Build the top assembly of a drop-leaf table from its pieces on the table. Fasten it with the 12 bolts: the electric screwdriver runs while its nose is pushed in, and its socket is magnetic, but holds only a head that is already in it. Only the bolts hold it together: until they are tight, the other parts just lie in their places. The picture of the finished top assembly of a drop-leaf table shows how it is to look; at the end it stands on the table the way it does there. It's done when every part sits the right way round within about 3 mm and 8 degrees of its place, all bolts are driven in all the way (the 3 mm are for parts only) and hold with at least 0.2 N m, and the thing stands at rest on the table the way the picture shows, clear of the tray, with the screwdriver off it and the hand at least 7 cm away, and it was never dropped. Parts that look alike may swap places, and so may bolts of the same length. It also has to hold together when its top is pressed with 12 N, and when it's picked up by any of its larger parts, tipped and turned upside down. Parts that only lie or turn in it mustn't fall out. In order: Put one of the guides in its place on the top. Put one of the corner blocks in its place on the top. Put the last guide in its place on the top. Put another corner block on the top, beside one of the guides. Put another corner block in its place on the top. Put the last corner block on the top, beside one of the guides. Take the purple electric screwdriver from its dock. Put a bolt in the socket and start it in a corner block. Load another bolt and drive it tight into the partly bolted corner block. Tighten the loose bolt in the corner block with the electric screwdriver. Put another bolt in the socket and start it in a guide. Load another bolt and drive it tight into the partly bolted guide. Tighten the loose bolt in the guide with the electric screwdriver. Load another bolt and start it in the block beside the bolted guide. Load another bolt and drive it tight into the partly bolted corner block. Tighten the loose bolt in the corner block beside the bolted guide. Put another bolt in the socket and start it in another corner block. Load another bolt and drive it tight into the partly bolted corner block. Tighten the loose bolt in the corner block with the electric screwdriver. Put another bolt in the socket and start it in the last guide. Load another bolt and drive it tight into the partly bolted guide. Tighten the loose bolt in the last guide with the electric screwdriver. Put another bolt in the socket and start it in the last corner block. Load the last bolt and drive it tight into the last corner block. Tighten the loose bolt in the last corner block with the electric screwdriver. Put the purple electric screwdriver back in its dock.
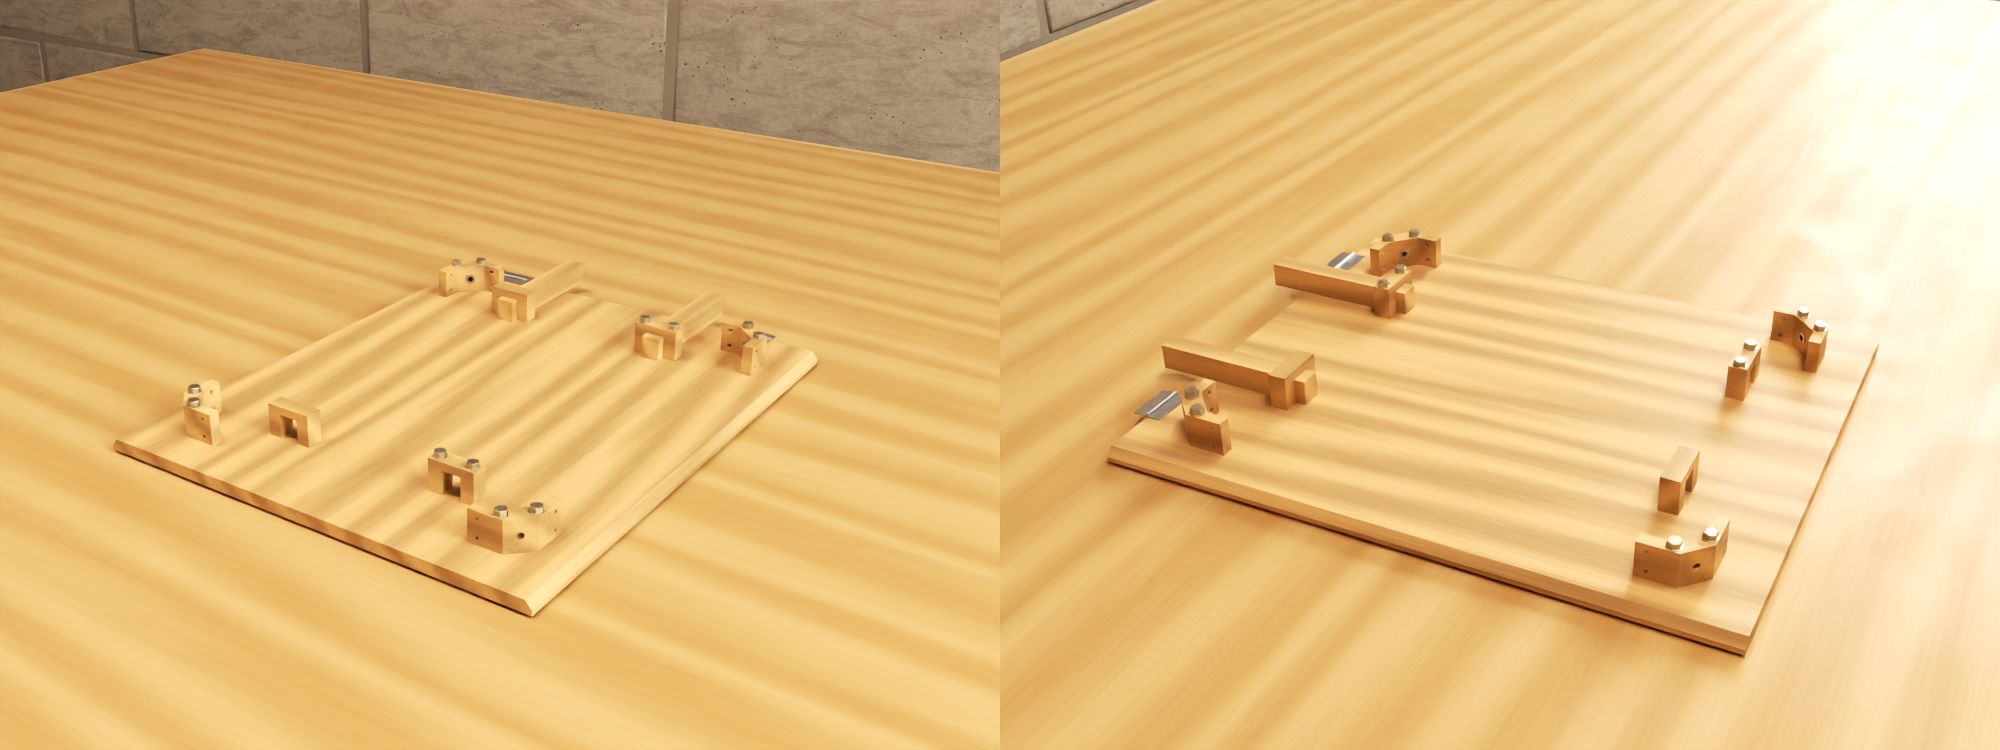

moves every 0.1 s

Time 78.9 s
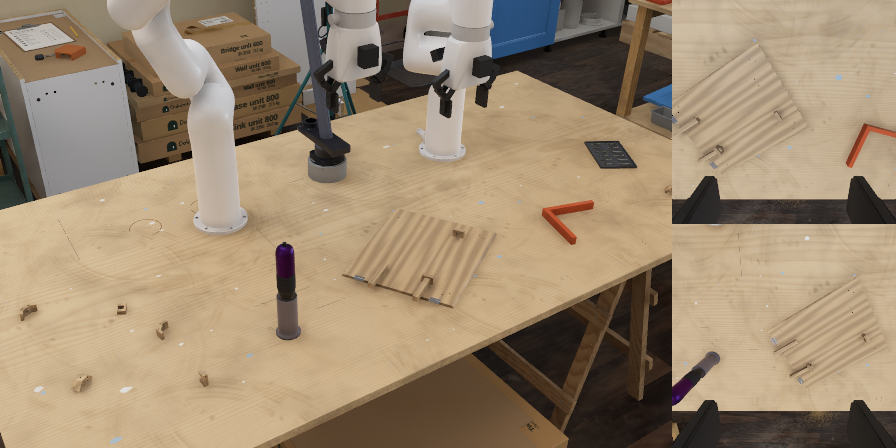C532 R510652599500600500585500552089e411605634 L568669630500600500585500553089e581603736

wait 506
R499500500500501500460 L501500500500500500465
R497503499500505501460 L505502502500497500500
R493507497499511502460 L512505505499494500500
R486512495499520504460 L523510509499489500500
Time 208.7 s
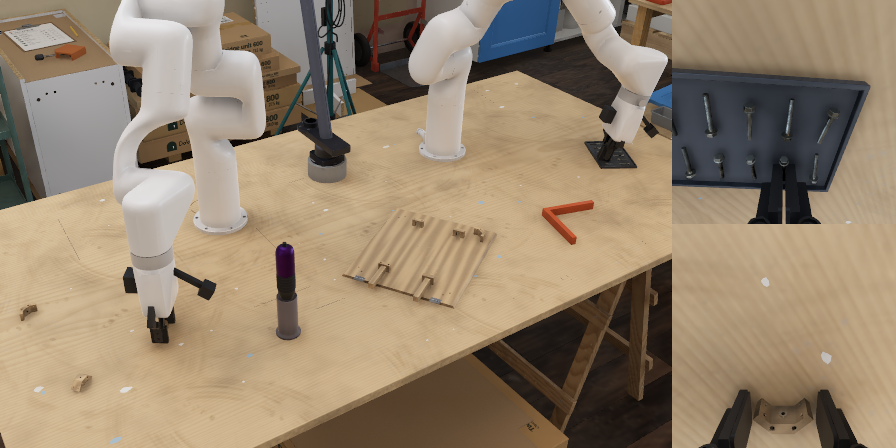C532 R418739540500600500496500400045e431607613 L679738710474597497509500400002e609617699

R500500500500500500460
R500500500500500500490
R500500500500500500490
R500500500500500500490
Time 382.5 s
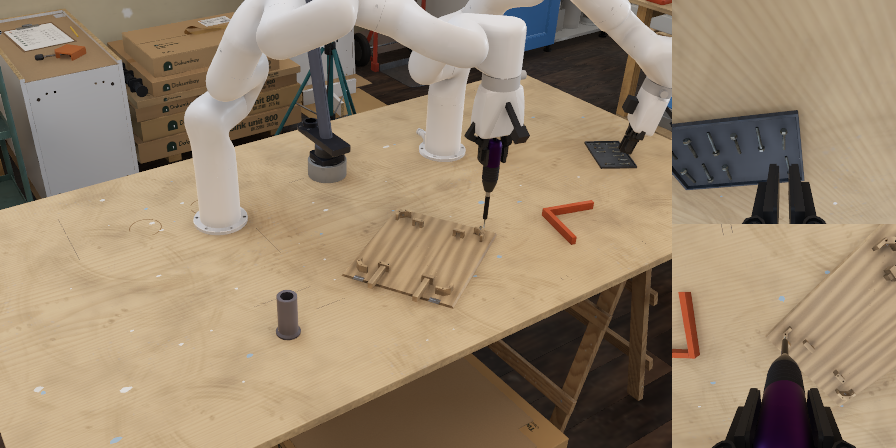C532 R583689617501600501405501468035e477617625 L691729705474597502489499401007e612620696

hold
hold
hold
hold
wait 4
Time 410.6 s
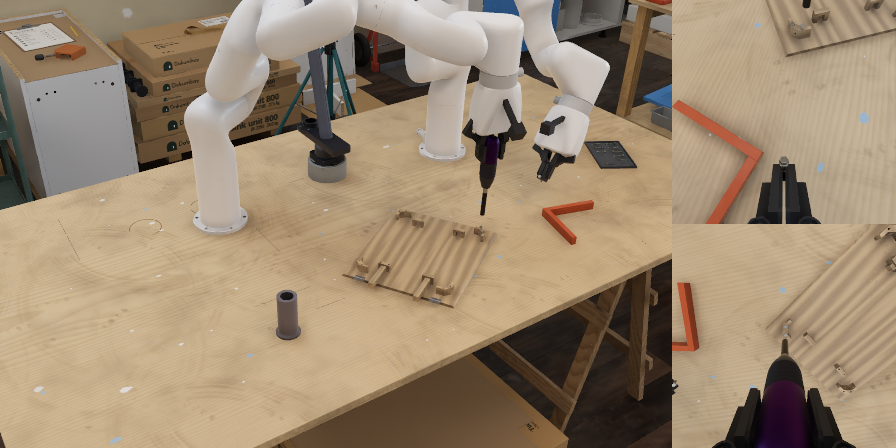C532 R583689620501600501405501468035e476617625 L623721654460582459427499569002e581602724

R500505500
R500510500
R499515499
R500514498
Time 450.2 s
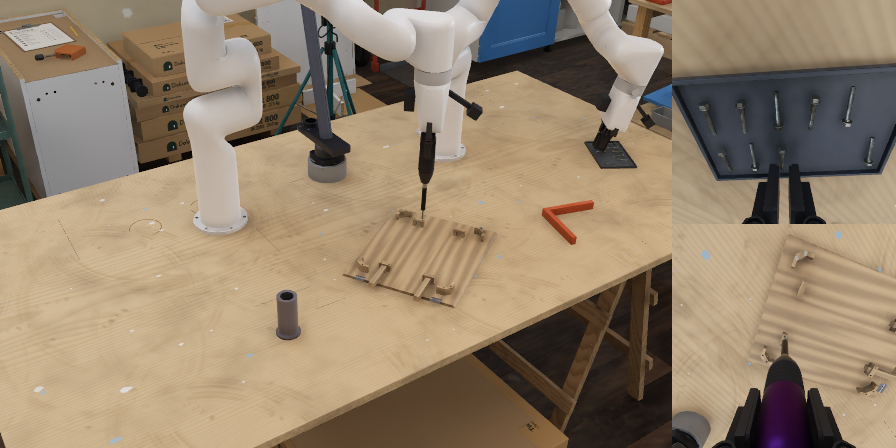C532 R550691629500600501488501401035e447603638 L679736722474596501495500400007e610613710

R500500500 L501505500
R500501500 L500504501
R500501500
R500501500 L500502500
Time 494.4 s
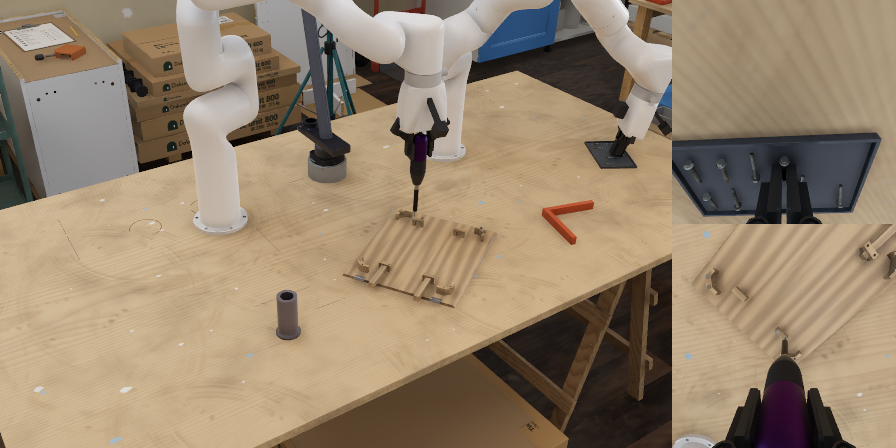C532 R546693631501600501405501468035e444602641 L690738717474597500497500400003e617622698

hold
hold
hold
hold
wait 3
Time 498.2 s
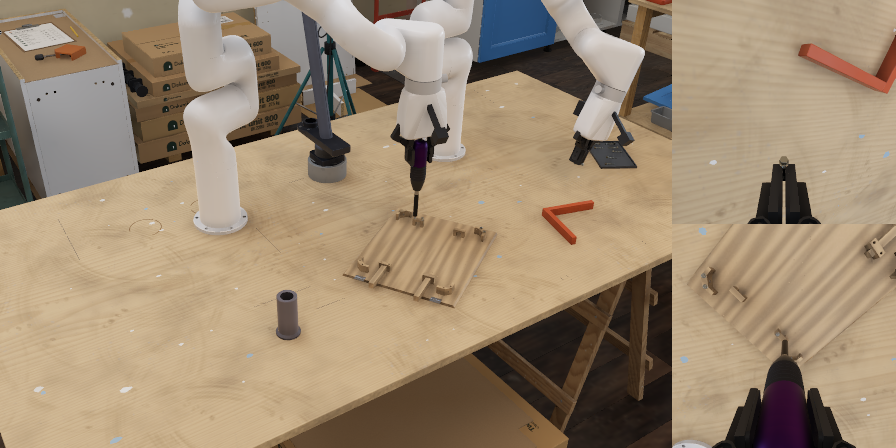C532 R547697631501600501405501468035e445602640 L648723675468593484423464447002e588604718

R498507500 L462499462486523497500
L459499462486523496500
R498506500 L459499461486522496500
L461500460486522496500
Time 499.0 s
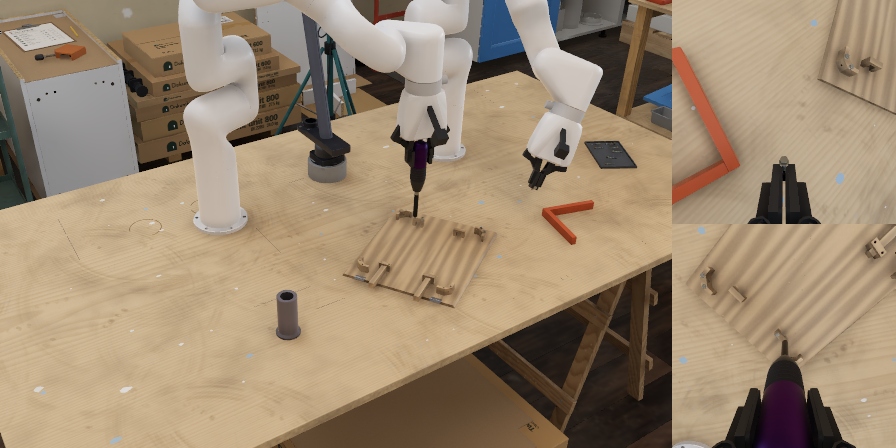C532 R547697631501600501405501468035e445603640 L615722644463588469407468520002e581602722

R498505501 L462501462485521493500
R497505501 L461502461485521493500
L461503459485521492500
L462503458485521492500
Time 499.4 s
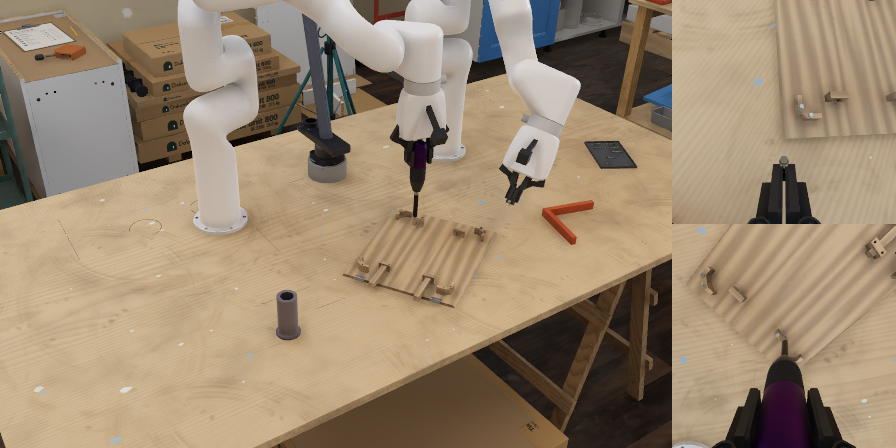C532 R546697631501600500405502468035e445602640 L598723628461584463417485553002e579602717

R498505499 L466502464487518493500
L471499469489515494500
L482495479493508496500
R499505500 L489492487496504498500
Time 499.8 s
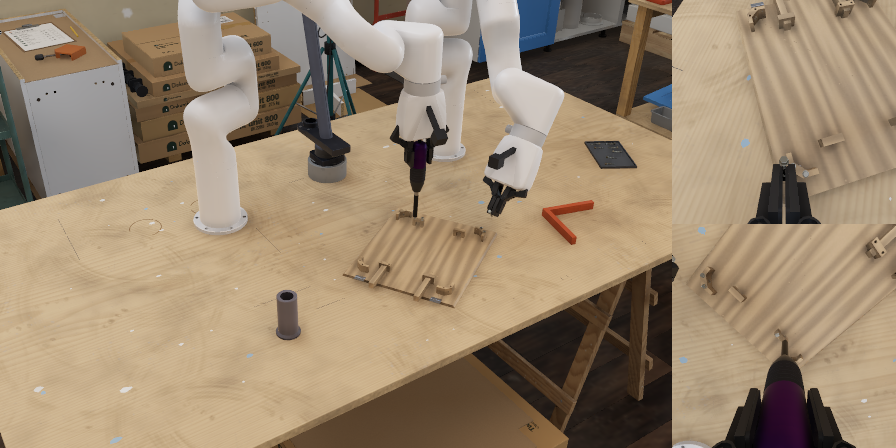C532 R546698631502600501405502468035e445602640 L587722617460582459427499568002e578603711

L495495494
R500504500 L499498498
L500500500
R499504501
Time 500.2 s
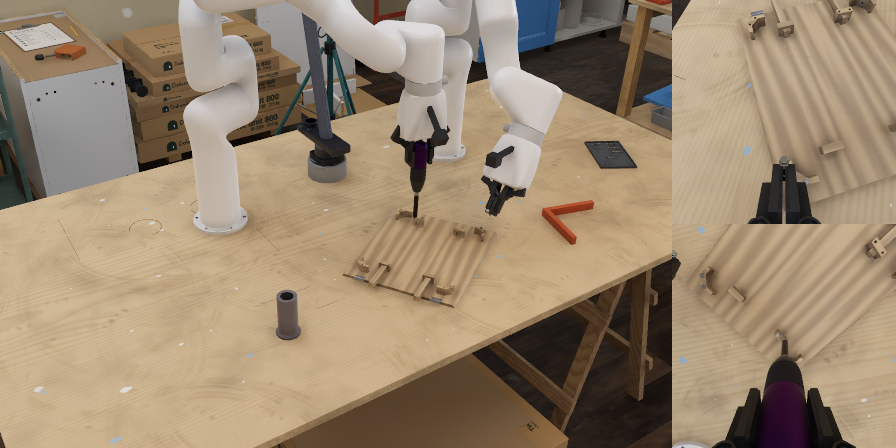C532 R547698631501600501405501468035e445603640 L587721616460582458427500569002e578603711

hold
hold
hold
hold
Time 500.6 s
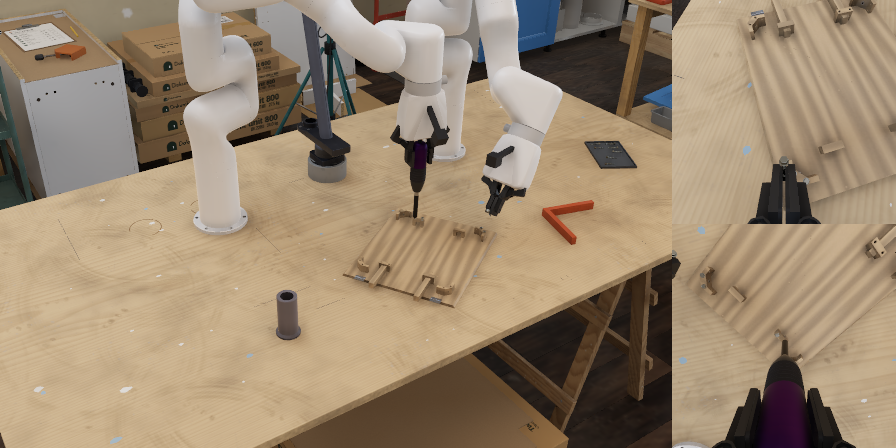C532 R547698631501600500405501468035e445603640 L587721616460582458427500569002e578603711

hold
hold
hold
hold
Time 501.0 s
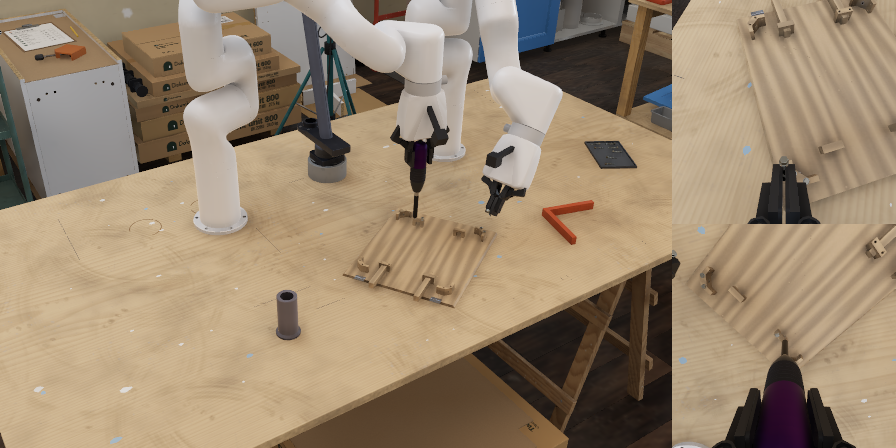C532 R547698631501600500405501468035e445603640 L587721616460582458427500569002e578603711

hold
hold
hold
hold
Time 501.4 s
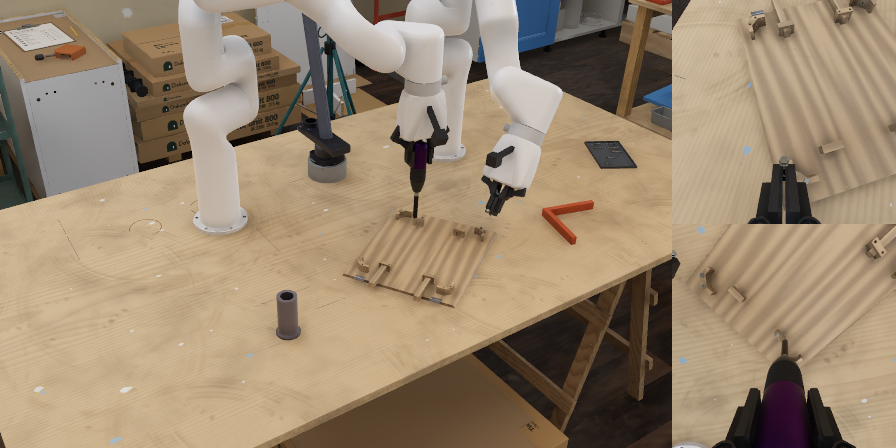C532 R547698631501600500405501468035e445603640 L587721616460582458427500569002e578603711

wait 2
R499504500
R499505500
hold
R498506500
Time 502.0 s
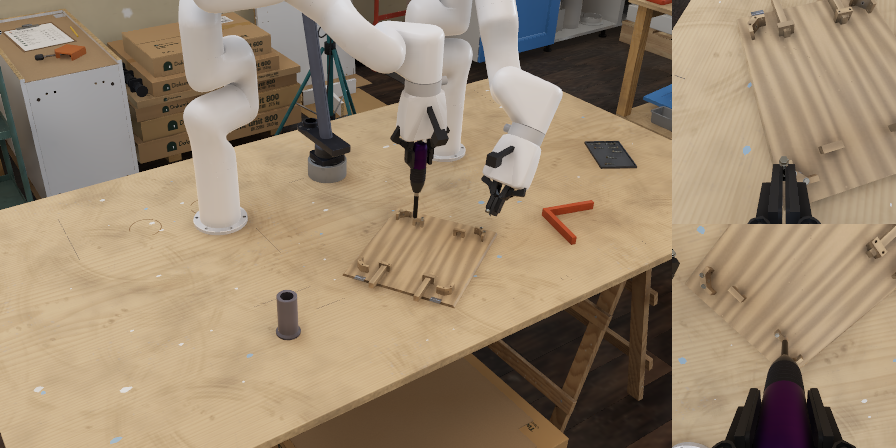C532 R547698631501600501405501468035e445603640 L587721616460582458427500569002e578603711

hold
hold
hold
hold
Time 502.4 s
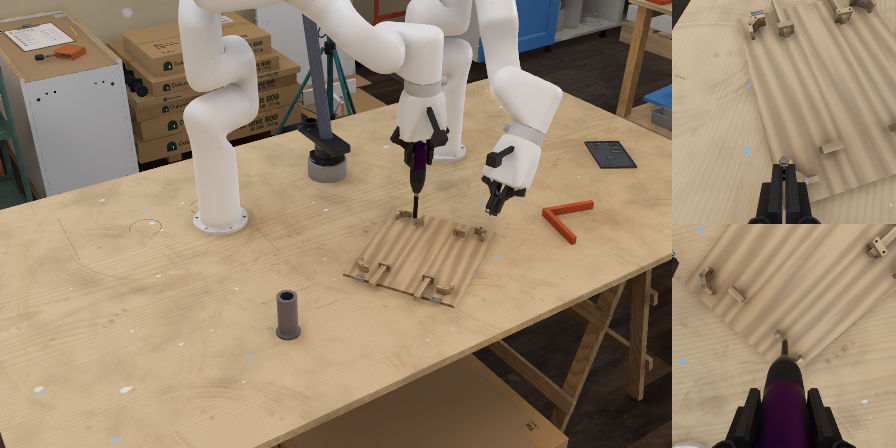C532 R547698631501600501405501468035e445603640 L587721616460582458427500569002e578603711

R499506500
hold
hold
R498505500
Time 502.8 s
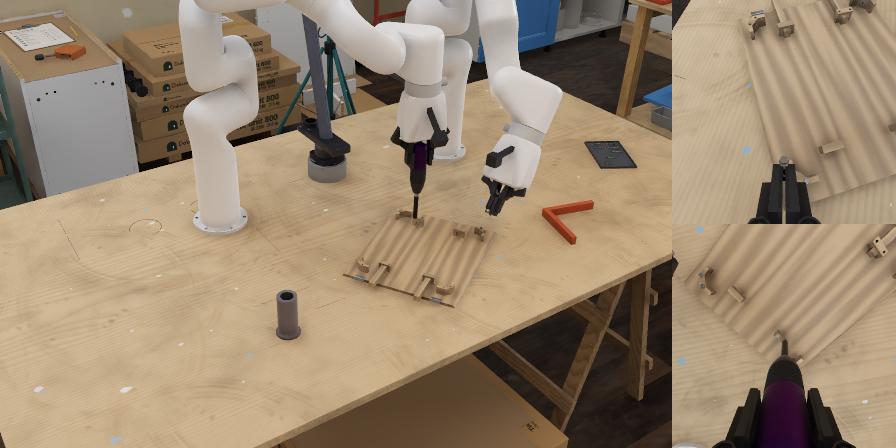C532 R547698631501600501405501468035e446603640 L587721616460582458427500569002e578603711

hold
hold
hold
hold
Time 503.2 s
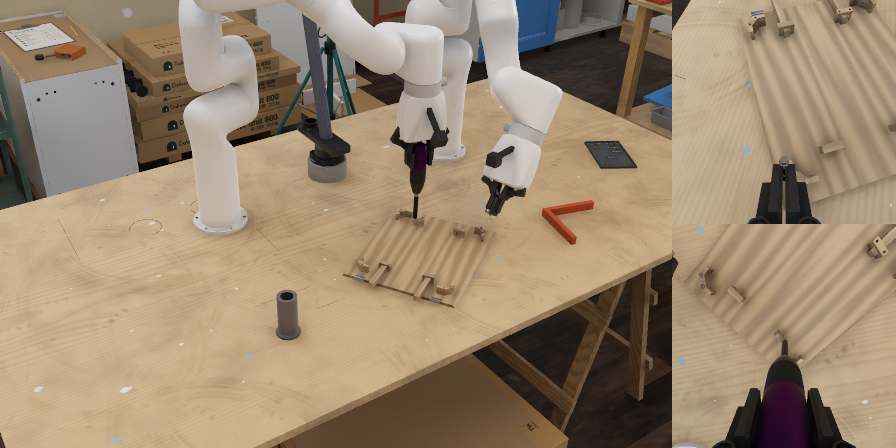C532 R547699631501600501405501468035e445603640 L587721616460582458427500569002e578603711

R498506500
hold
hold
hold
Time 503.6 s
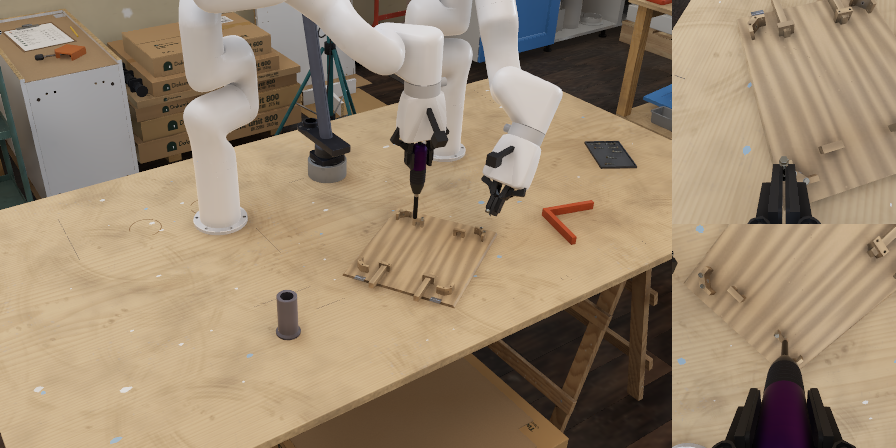C532 R547699631501600501405501468035e445603640 L587721616460582458427500569002e578603711

hold
hold
hold
R498506500
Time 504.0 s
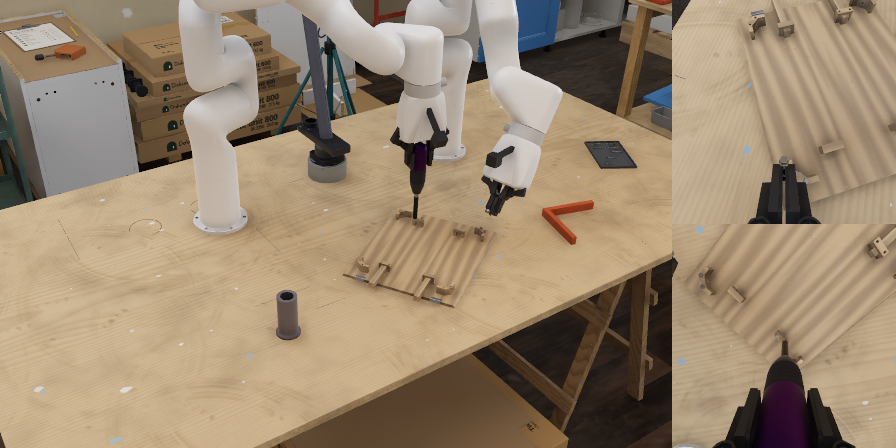C532 R547699631501600500406501467035e445603640 L587721616460582458427500569002e578603711

R498506500
hold
hold
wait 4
R498505500
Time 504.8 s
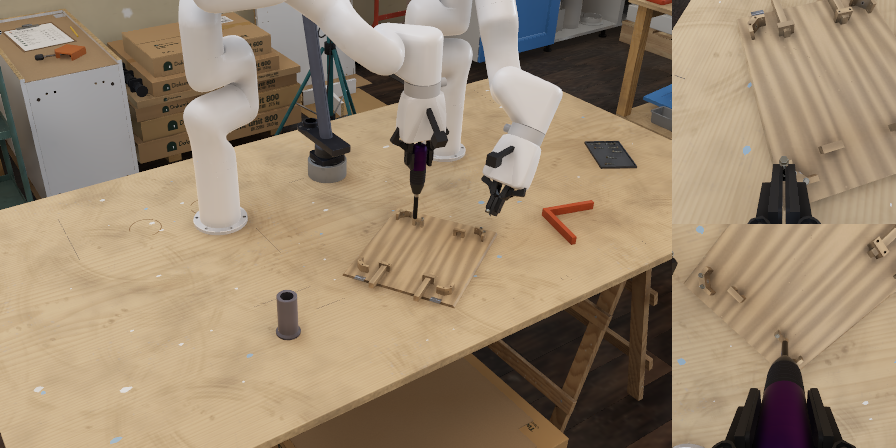C532 R547699631501600500405501468035e445603640 L587721616460582458427500569002e578603711

R499503500
R499500500
R499500500
R499501500
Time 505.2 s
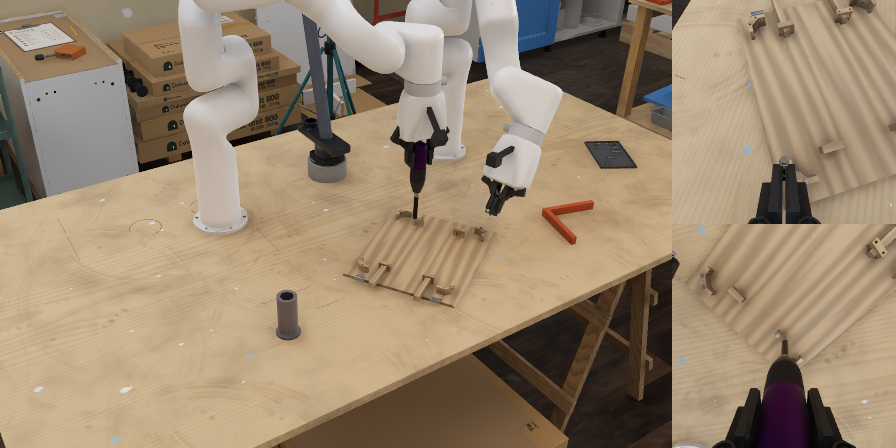C532 R547698631501600501405501468035e445603640 L587721616460582458427500569002e578603711

R499501500
hold
hold
hold
hold
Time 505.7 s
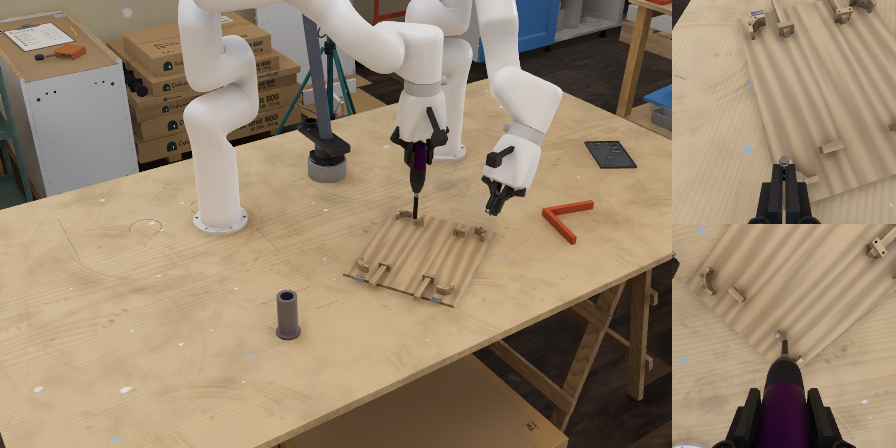C532 R547698631501600501405502468035e445603640 L587721616460582458427500569002e578603711

hold
hold
hold
hold
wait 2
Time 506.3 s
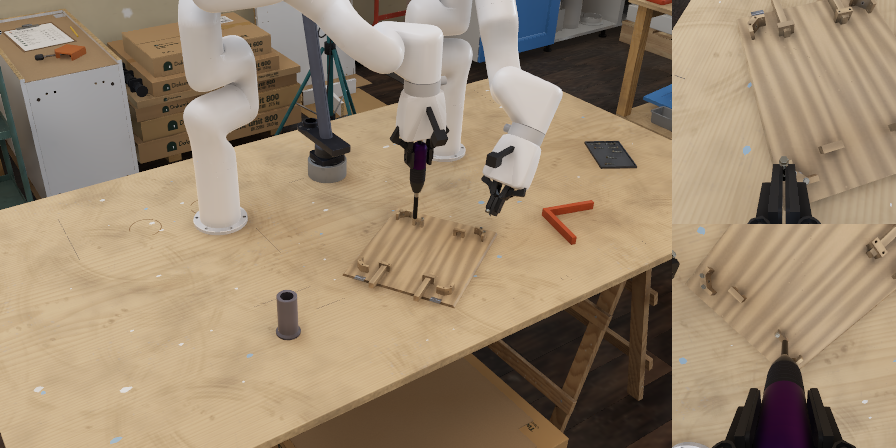C532 R547698631502600501405502468035e445602640 L587721616460582458427500569002e578603711

R498501498501500500500
R495501494504500497500
R491502490507500494500
R488504487510500491500
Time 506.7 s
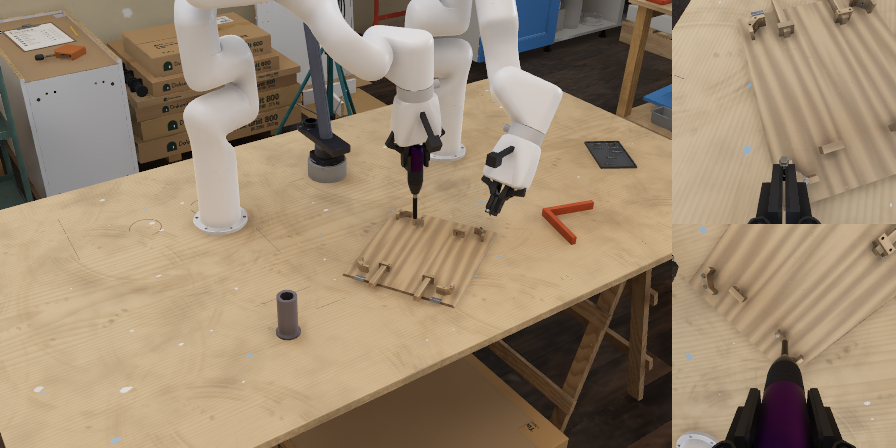C532 R544698628508599509406511468035e442602642 L587721616460582458427500569002e578603711

R486504485510500490500
R484505484511500490500
R485506484510500490500
R487507486508500491500
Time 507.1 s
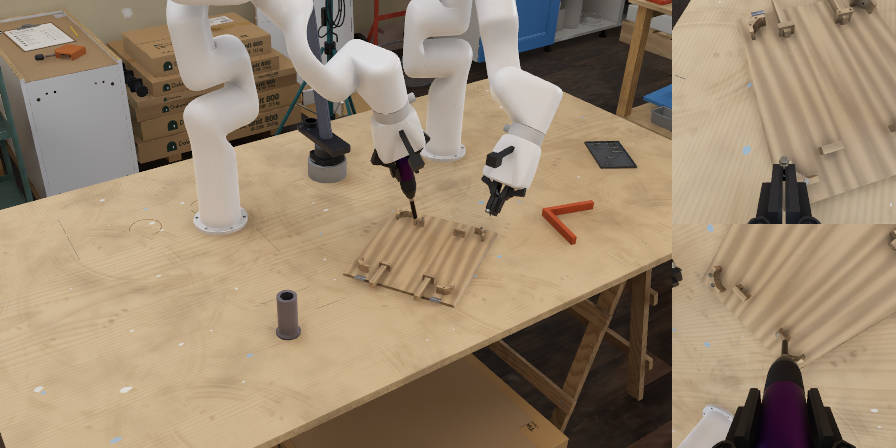C532 R538700622525593526410532472035e434602646 L587721616460582458427500569002e578603711

R490506489506500494500
R494504493503500497500
R496502496
R498499498
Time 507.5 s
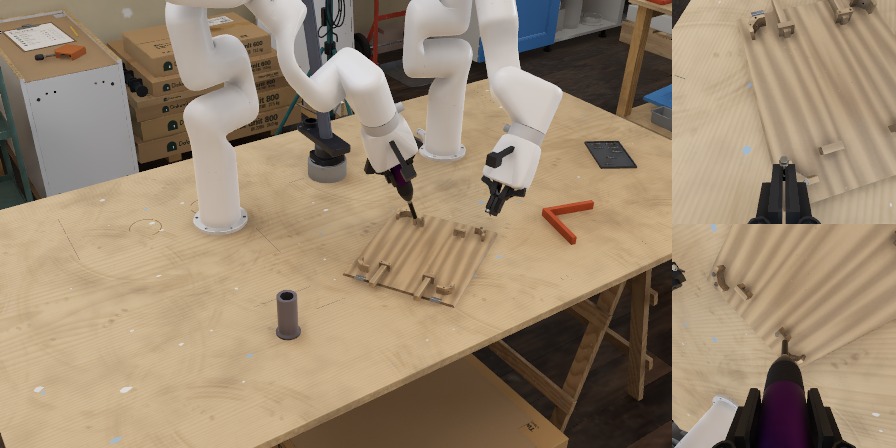C532 R535701619530590531411538474035e433602646 L587721616460582458427500569002e578603711

R499498499
R500496501
R500495500500500500500
hold
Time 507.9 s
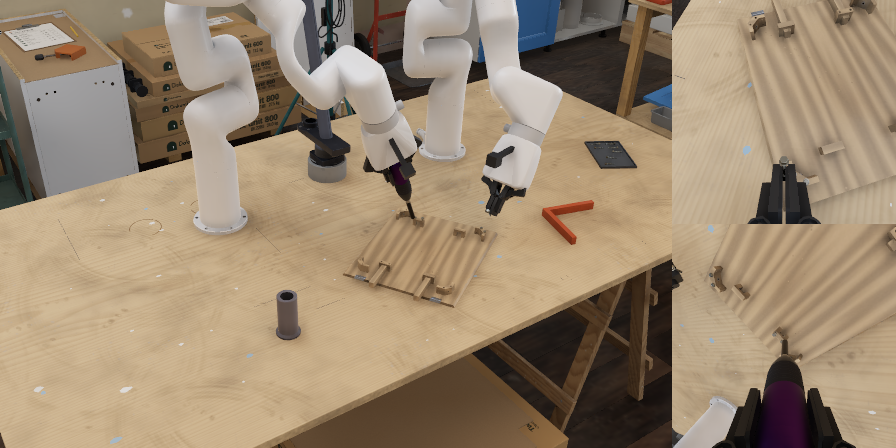C532 R535700619529591530411537473035e432602647 L587721616460582458427500569002e578603711

R501496499
hold
hold
R500499500
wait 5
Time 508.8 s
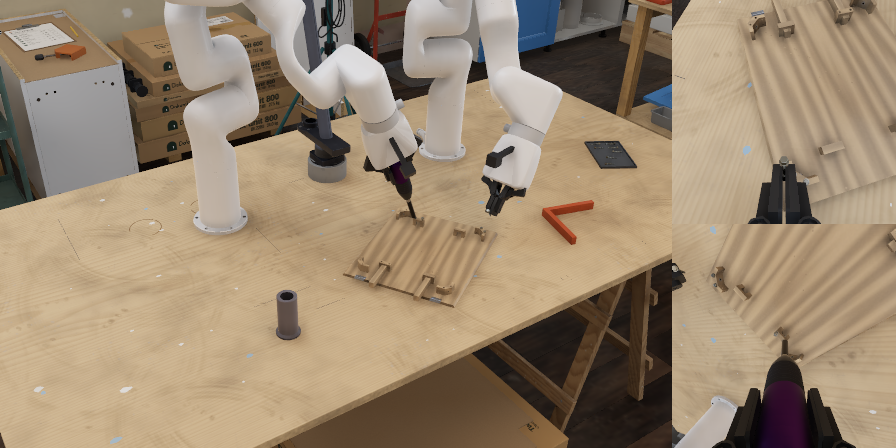C532 R535700619529591530411537473035e432602647 L587721616460582458427500569002e578603711

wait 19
R500498500
R500494500
R501488501499500500500
R509484505495500504500
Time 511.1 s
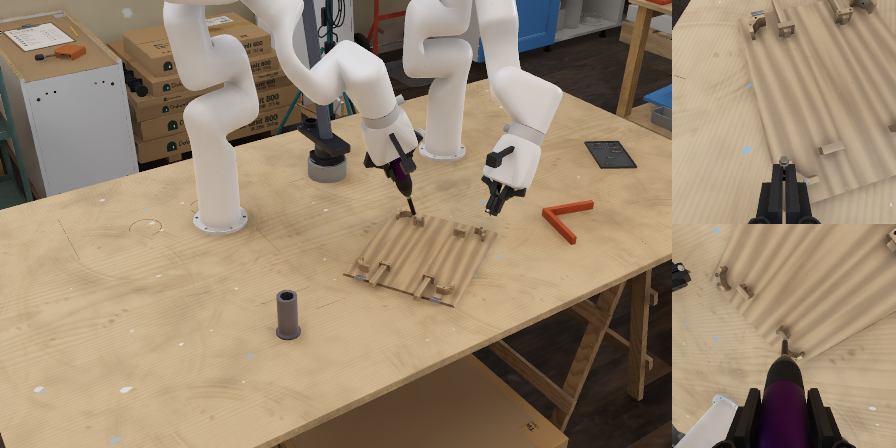C532 R535697620529591529411536473035e431602648 L587721616460582458427500569002e578603711

R517484512491500509500
R522484517488500512500
R522485516487500512500
R523485516486500512500
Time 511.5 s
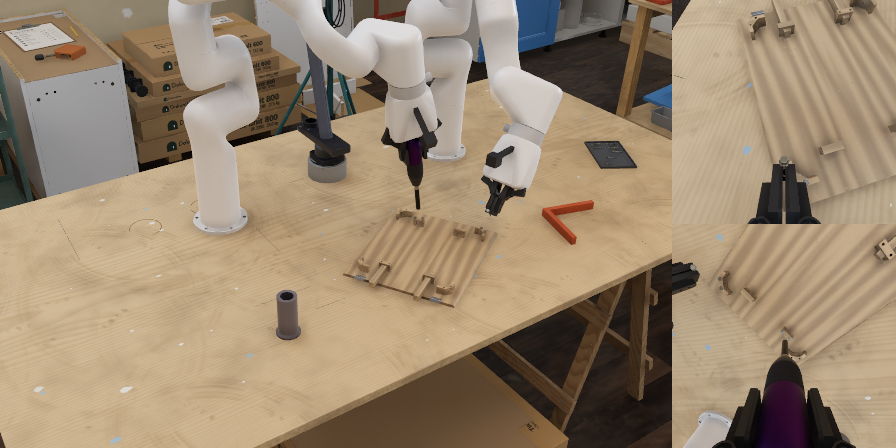C532 R544691626512598513406516469035e436602646 L587721616460582458427500569002e578603711

R522486516487500512500
R517492512491500508500
R511499506495500504500
R506503503497500502500
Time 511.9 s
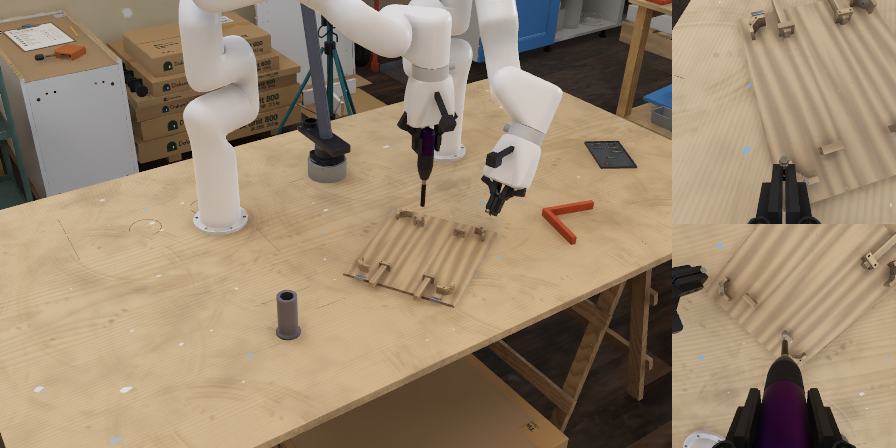C532 R550689629502600501405502468035e445603640 L587721616460582458427500569002e578603711

hold
hold
hold
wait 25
R500504500
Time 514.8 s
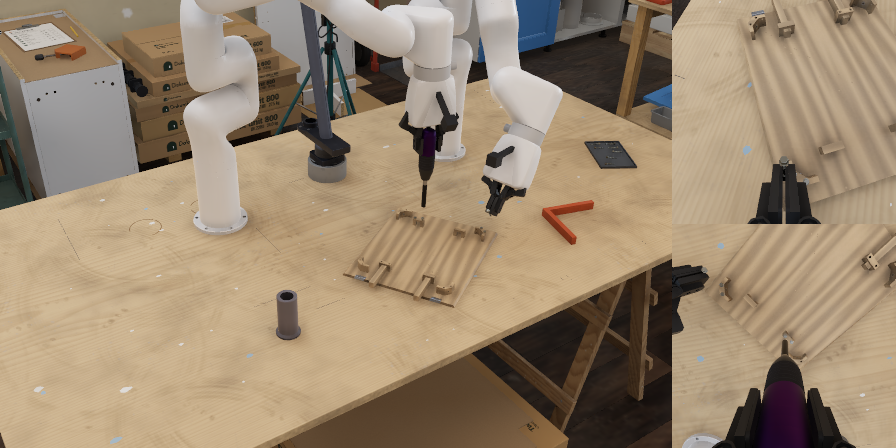C532 R551689630501600500405501468035e446603639 L587721616460582458427500569002e578603711

R500509500
R499514500
R500513500
R500510500
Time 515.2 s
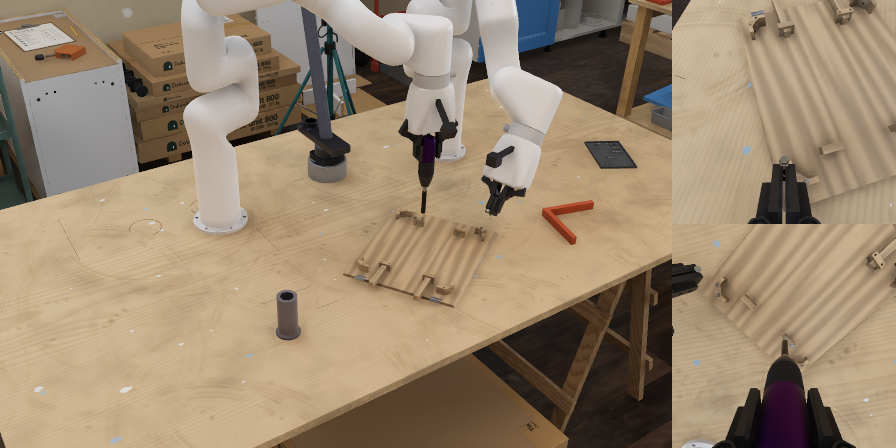C532 R551694630501600500405501468035e448603638 L587721616460582458427500569002e578603711

R500505500
R501500500
R500501500
R499502500
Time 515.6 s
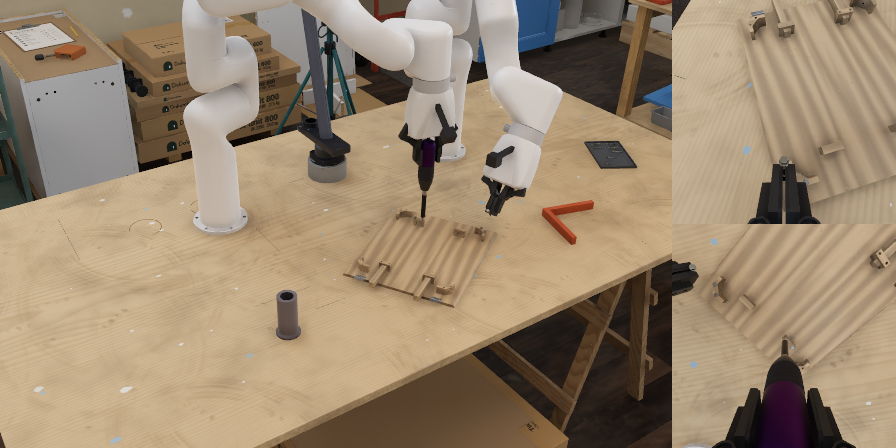C532 R551696630501600500405501468035e448603637 L587721616460582458427500569002e578603711

R500502500
R499502499
R499503500
R498504500
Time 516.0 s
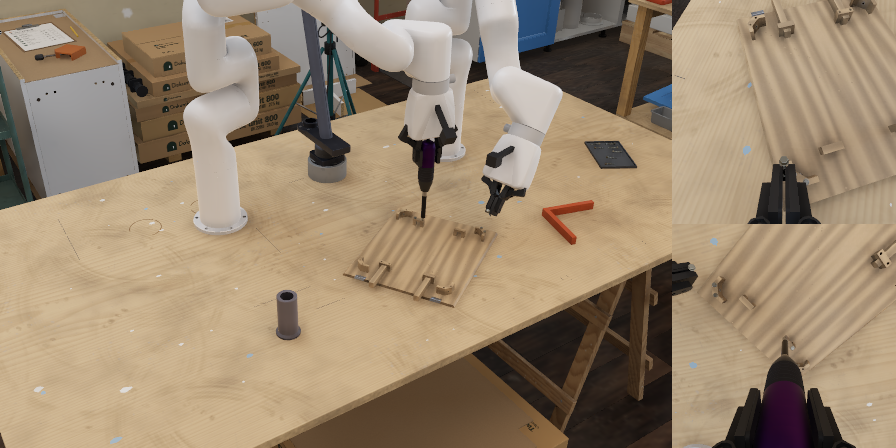C532 R551696630502600500405502468035e448603637 L587721616460582458427500569002e578603711

R499505500
R498506500
R498506500
R498506500
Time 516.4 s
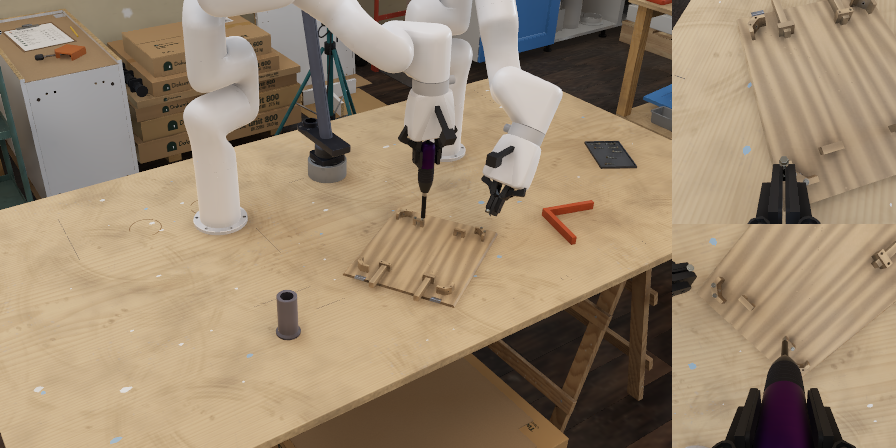C532 R551697630502600500405502468035e448603637 L587721616460582458427500569002e578603711

hold
R499506500
R498506500
hold
